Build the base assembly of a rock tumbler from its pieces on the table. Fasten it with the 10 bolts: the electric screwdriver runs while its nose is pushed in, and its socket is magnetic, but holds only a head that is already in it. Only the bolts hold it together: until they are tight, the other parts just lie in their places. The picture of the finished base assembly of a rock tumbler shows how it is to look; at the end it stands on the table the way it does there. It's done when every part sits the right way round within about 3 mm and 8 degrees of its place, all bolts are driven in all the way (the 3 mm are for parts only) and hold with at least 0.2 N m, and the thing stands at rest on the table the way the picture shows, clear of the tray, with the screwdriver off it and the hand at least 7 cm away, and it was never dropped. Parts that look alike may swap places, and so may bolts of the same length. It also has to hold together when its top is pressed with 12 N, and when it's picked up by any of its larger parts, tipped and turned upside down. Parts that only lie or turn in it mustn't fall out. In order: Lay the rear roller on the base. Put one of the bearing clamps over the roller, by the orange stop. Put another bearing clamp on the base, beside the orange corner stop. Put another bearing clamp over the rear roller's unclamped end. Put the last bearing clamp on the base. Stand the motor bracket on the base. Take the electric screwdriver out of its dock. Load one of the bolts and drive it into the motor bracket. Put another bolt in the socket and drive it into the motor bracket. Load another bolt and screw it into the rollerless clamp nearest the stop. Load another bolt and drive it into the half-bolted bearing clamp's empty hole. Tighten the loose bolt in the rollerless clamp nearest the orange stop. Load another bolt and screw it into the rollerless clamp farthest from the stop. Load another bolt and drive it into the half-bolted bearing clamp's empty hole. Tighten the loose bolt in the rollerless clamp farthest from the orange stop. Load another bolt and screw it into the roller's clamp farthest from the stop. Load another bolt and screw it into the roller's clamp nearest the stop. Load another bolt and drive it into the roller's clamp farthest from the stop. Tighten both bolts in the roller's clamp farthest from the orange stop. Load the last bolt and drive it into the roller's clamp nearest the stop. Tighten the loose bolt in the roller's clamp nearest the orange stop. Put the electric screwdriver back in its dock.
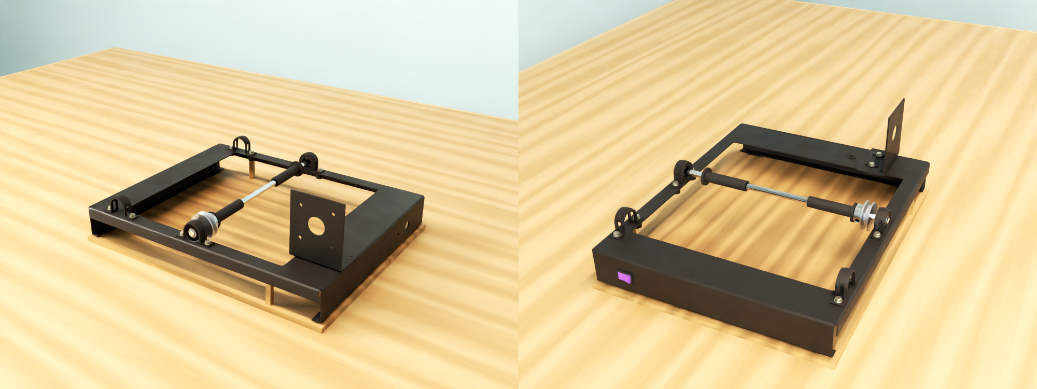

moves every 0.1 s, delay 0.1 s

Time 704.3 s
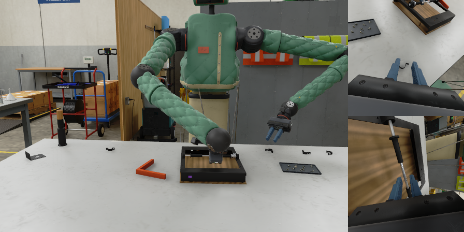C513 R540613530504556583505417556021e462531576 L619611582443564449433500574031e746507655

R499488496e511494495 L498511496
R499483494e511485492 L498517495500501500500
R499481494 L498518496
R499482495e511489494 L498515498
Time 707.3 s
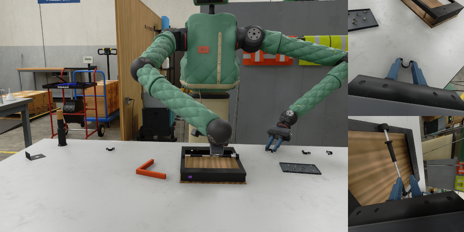C513 R540604526504556583505417556021e462523573 L618623580442564450434499575022e744515652

hold
hold
hold
hold
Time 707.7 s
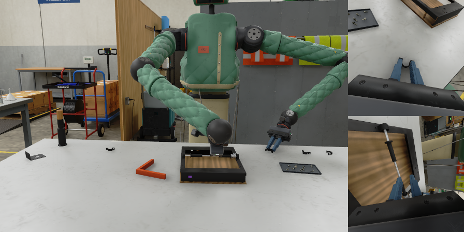C513 R540604526504556583505417556021e462523573 L618623579442564450434499575021e744515652

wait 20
R496497503500501501500 L499495502
R487493507500503504500 L498485501
R476491512500505507500 L496474500503498502500
R465494517499506509500 L489466499509493506500
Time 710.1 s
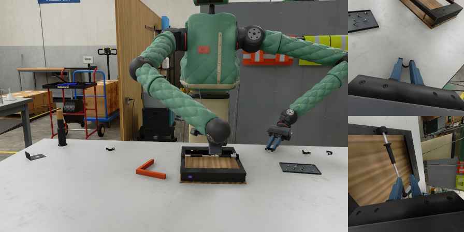C513 R536602528504556583510417556021e455521574 L618619579442564450434499575021e745512652

R457498521499508512504 L482462495515489509500
R453498523500509513500 L475461491521485512500
R454499523500509513500e465489512 L468467487524484513500
R453500523500509513500 L459479482524483513500
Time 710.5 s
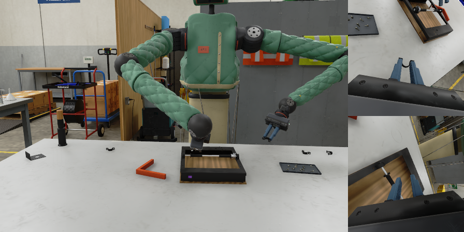C513 R519602537504557582530421554025e436516581 L610604576441568456423472558021e744509647

R454499523500509513500 L454491480523483512500
R453499524500509513500 L451497478523482511500e474535453
R455498523499509512500 L453499479522483510500
R453498522499509513500 L450500479523482510500
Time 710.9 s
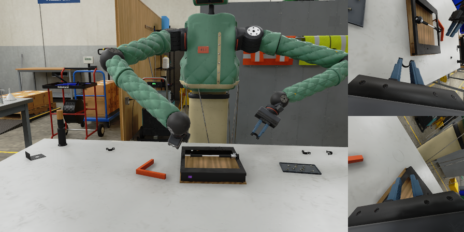C513 R499602547503558581552429548025e419510589 L591601567440572465420444522021e734523630

R454500522499509513504 L450500481523482509500
R455500523500509513500e474490517 L452498479523483508500e463533457
R455499524500509512500 L453498478522483507500
R453499523499509513500 L452499479523482507500
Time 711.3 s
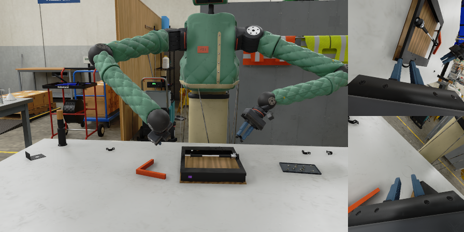C513 R480603556503559581570441540029e405504599 L571601558439575475427434481021e719537613

R453499522499509513500 L451499480523481507500e456529464
R454499522500509512500 L452500480523482506500
R452500523500510513500e478491522 L451499479523482505500
R453500523499510513500 L452499480523481504500
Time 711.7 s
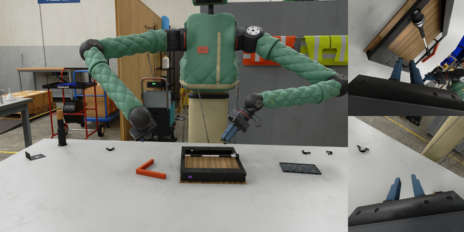C513 R460603566504560580585456530029e393499611 L550602549437577485444442441021e700549600

R454499522499509513504 L453499479523481504500
R454499523499509513500 L453500479523481504500e448523473
R454499523499509513500e482493523 L453499478523481503500
R456497522499509512500 L457498480522483502500
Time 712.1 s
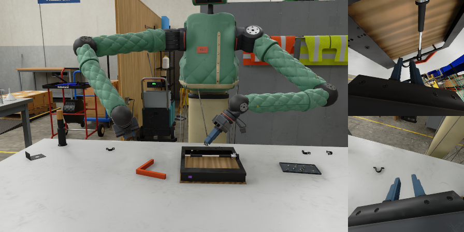C513 R439604575503562578595473517033e382495624 L529603541437577495467467412021e679558590

R459498521500509512500 L461498481520484501500
R465505519500509511500 L467500484517486501500
R473513515499507510500 L475502489512489501500
R480518512499506509503e501506499 L483503491509492500500
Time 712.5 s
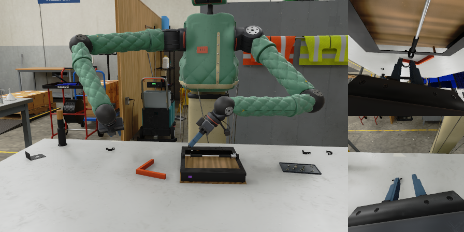C513 R423606584504563578599489504033e376494634 L513604534436577503488493401021e663563584

R486519509500505507500 L490503494506495500500
R490514506500504505500 L496501497
R493508504499502504495
R497502503499501502500
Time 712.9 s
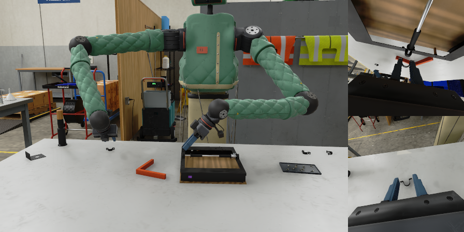C513 R416613587503563578600499497036e376495635 L509605532436577505494501400021e658564583

L501498502500500500500
L501498501
hold
hold
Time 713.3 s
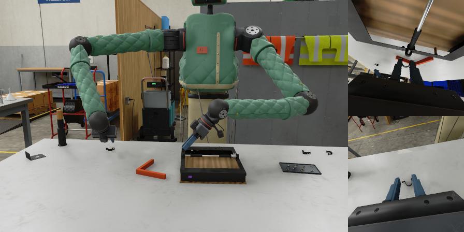C513 R416614588503564577600500496031e376496635 L509605532436577505494501400021e658564583

hold
hold
hold
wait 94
L501501501
